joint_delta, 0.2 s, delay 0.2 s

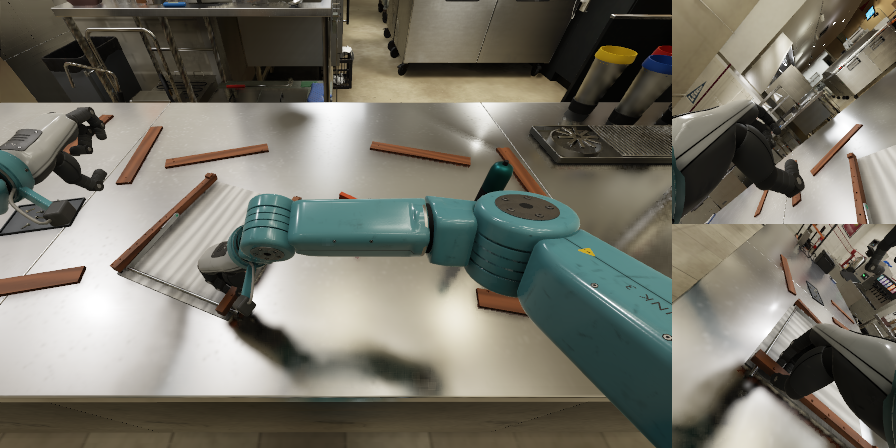R joints 85 -3 -92 83 59 -52 23, 448 184 34, 0 0 -100, 36 93 0, 9, tips 16 36 122, 20 59 124, 4 61 124. L joints 21 54 6 123 30 -51 30, 590 381 221, 64 0 -77, -77 0 -64, 30, tips 16 -16 107, 16 -78 108, 6 -44 74. Torso joints 206. Base. Head 0 48. Camera 191 0 497, 67 0 -74, 0 -100 0

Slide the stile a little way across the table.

R498507498518491494513491t503529486i499481492m500490496 L500500501502500499501501t500500500i500500500m500500500
